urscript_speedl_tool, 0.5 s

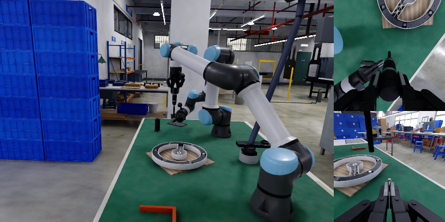R 64 413 1488, -50 18 -85, -86 -1 51, 2. L 59 187 1404, -1 100 0, -89 -1 -46, 29. Camera 542, 1 23 97, 100 -3 0

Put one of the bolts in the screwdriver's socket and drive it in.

speedl(in_tool([0.022, -0.035, 0.071, 0.00, 0.28, 0.00]), a=5) # right
rq_move(254) # right
speedl(in_tool([-0.031, -0.003, 0.023, 0.00, 0.00, -0.06]), a=5) # left
rq_move(255) # left
